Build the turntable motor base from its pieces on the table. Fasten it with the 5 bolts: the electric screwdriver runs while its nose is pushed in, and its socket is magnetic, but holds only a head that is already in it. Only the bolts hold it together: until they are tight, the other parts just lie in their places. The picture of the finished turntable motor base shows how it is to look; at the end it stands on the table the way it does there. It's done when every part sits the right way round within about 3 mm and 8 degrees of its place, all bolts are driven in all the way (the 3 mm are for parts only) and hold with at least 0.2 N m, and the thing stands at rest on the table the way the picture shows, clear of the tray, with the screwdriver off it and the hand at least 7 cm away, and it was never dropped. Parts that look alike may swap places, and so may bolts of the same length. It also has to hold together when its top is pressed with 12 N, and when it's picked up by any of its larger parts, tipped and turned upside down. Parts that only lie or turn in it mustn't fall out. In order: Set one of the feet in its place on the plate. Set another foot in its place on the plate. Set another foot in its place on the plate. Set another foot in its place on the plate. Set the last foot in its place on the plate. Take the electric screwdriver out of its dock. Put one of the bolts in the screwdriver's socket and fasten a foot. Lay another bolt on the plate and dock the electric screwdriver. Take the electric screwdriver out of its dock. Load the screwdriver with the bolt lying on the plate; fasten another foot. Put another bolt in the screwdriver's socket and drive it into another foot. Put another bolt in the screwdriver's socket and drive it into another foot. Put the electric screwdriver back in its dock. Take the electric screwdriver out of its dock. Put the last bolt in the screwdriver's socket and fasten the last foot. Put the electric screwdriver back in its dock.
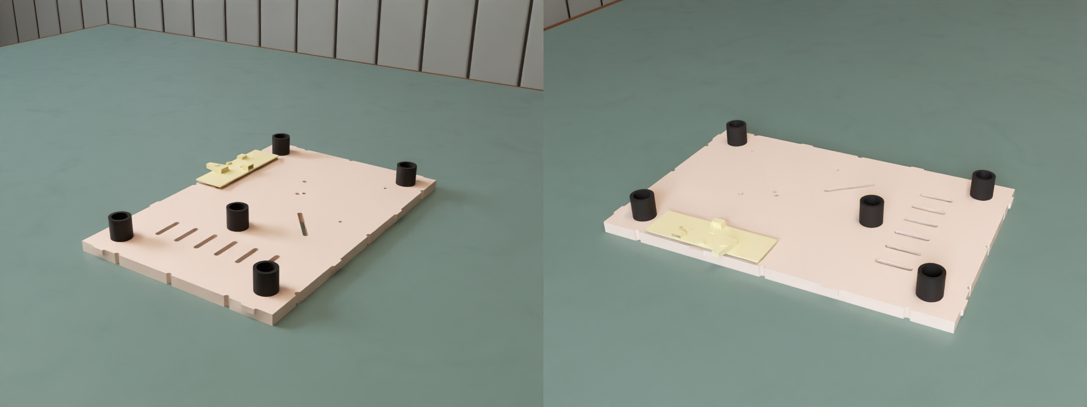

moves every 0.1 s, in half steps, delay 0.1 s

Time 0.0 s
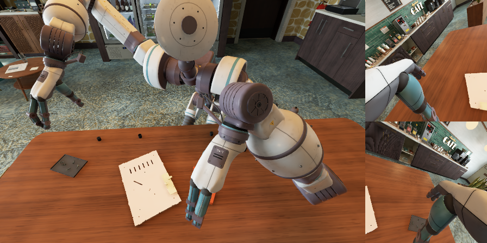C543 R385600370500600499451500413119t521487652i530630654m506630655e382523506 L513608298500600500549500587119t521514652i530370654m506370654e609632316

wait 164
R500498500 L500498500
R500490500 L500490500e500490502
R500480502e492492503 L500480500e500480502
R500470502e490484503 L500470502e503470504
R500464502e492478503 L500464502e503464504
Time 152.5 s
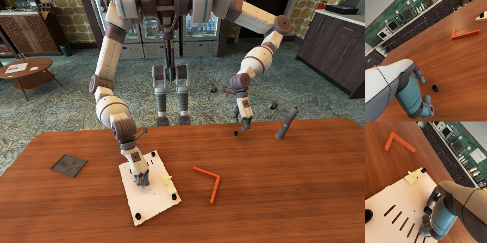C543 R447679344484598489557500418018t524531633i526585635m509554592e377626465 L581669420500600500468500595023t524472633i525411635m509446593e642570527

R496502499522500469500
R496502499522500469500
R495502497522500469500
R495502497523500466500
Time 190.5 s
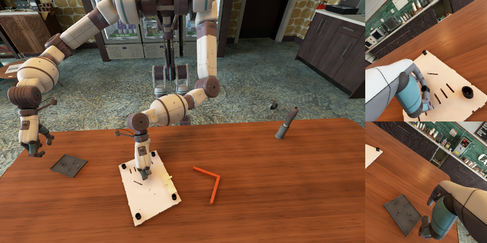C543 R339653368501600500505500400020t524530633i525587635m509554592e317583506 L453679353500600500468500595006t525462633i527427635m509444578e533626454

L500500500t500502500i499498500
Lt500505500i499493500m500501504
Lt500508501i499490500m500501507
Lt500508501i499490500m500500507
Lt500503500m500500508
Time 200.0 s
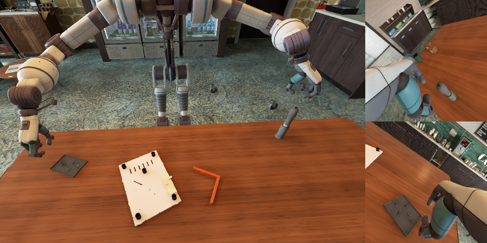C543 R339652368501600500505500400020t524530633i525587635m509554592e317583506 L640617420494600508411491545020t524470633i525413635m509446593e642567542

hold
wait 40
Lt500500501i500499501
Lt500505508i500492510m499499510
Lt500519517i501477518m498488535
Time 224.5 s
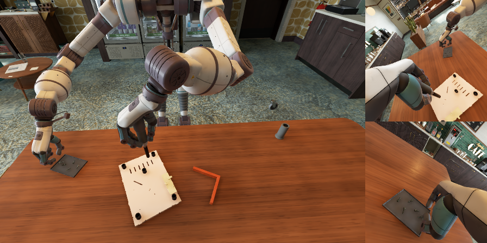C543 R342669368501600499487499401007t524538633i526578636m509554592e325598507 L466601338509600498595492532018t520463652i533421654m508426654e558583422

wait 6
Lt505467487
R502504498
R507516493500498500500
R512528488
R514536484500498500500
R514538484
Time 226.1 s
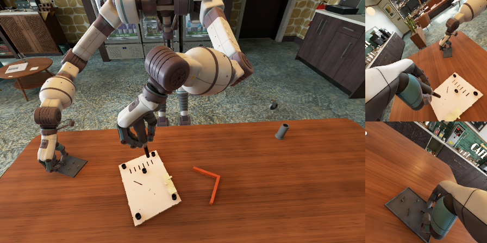C543 R345680364500600500489500401007t524538633i526578636m509554592e331604502 L466601338509600498595492532018t520463652i533421654m508426654e558583422

R500508500 Lm500507497
hold
Li497524490
hold
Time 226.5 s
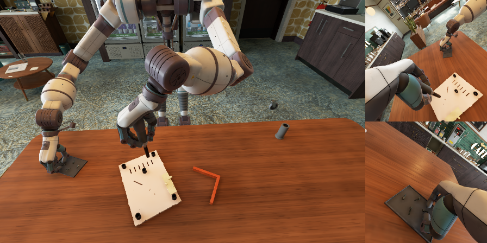C543 R344681364500600500489500401007t524538633i526578636m509554592e331605502 L466601338509600498595492532018t520462652i533421654m508426654e558583422

hold
hold
R500502500 Lt506467487
R500504500
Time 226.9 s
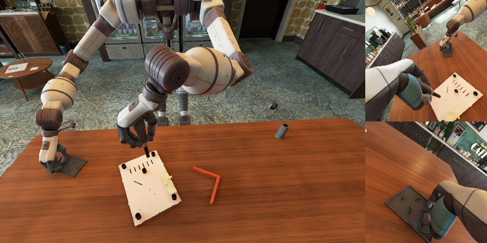C543 R344681364500600500489500401007t524538633i526578636m509554592e331605502 L466601338509600498595492532018t520462652i533421654m508426654e558583422

R500506500
R500506502
hold
hold
Rt500502500
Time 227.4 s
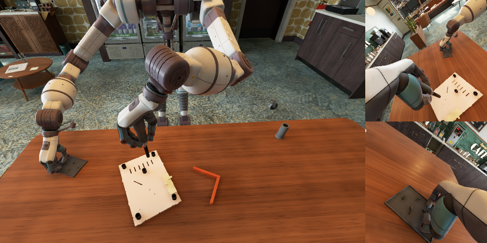C543 R344682364500600499489499401007t524538633i526578635m509554592e331605502 L466602338509600498595492532018t520462652i533421654m508426654e558583422

R500504502t500504499i500498500
Rt500506498i500496499m500500497
R500502502t500506498i501495498m500499496
Rm500500496
R500500500500500500500t500503499i500497499m500500496 L500498500
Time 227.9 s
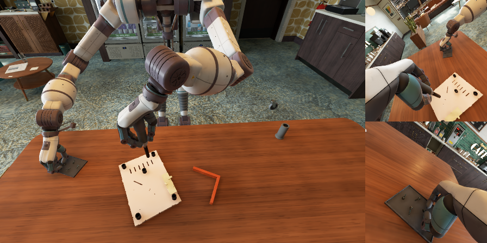C543 R345682364500600500489500401000t524545632i527574634m509553589e331605502 L466602338509600498595492532018t520462652i533421654m508426654e558583422

Ri500498500m500500496
Ri500498500m500500496
Ri500498500m500500496
Rm500500496
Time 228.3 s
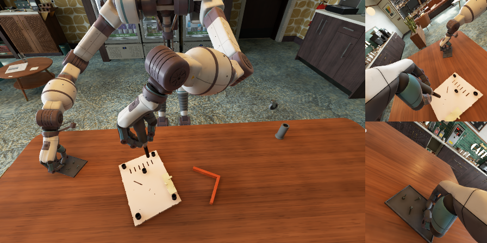C543 R344682364500600499489499401000t524547631i527571633m509554584e331605502 L466602338509600498595492532018t520462652i533421654m508426654e558583422

Rt500494502i499504502m500500508
Rt500498502i500502502m499501511
hold
R500502500t500503500i500498500m500501502
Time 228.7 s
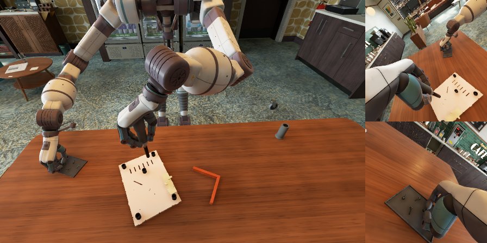C543 R345682364500600499489499401000t524544632i527573634m509553590e331605502 L466602338509600498595492532018t520462652i533421654m508426654e558583422

Rt500505498i500496498m500500496
R500504500
Rt500503499i500497499m500500496
Rt500502500i500498500m500500496 Lt507467487
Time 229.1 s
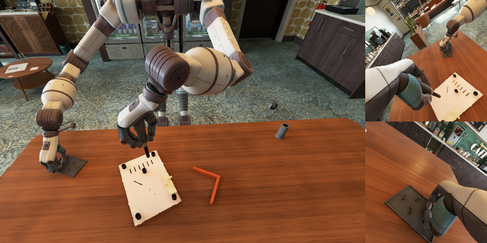C543 R345682364500600499489499401000t525548631i528569633m508554589e332605502 L467602338509600498595492532018t520462652i533421654m508426654e558583422

Rt500502500i500498500m500500496
Rt500503499i500497499m500500496
Rm500500496 Li497525490m500507498
Rt501504499m500500496
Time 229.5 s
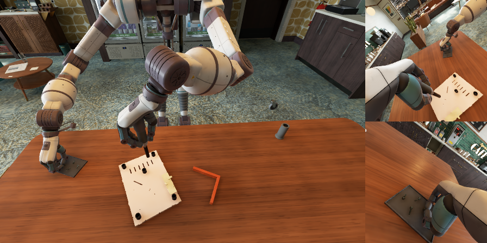C543 R345682364500600499489499401000t524549632i528568634m508554585e332605502 L467602338509600498595492532018t521462652i533421654m508426654e558583422

Rm500500496 Lt505468488
Rm500501497
hold
hold
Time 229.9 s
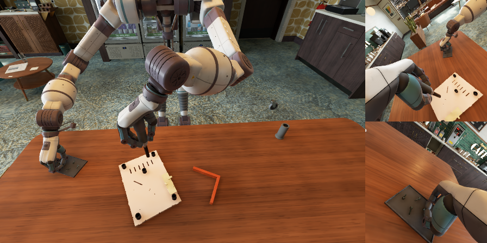C543 R345682364500600499489499401000t525549632i528568634m509555580e331605502 L467602338509600498595492532018t522462652i534421654m508427655e558583422

Ri500496499
hold
hold
Rt500504498e508512503
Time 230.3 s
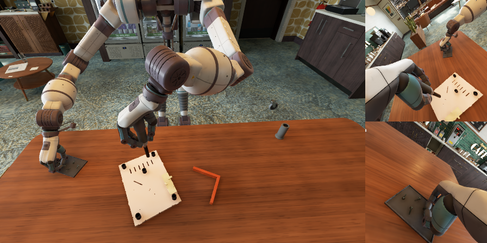C543 R345682364500600499489499401000t525550632i528568634m508556579e331605502 L467602338509600498595492532018t522462652i534421654m508427655e558583422

hold
R500496502i501496498
R500490502
R500486500t500501500i500498500m500500501
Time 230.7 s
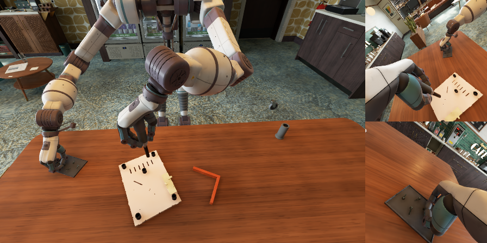C543 R345682364500600500489500401000t524550632i528568634m509556579e332606503 L466602338509600498595492532018t522462652i534421654m508427655e558583422

R500484500m500500502
R498488500t500502499i500497499
Rt501504499
Ri501496498
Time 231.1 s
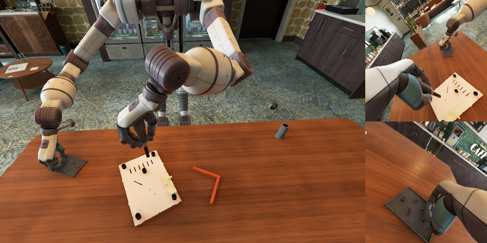C543 R344679364500600499489499401000t524550632i528567635m508555581e331605503 L466601338509600498595492532018t522462652i534421654m508427655e558583422

Rt501505498m500500499
Rm500500498
Ri501495497
hold
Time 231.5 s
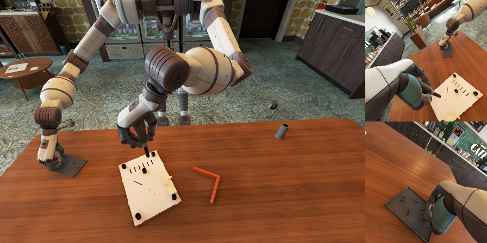C543 R344679364500600499489500401000t524550633i528567635m509556579e331605503 L466602338509600498595492532018t522462652i534421654m508427655e558583422

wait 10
Lt504468487
hold
hold
hold
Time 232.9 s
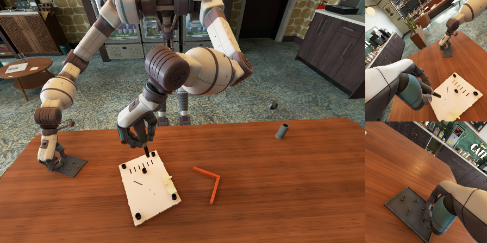C543 R344679364500600500489500401000t524550633i528567635m509555579e331605503 L466602338509600498595492532018t521462652i534421654m508426655e558583422

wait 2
R500486500t501507497i501492496
R502468500i501492495 Lt505468488
R504440499500500498500t502508496
R512424498499500494500
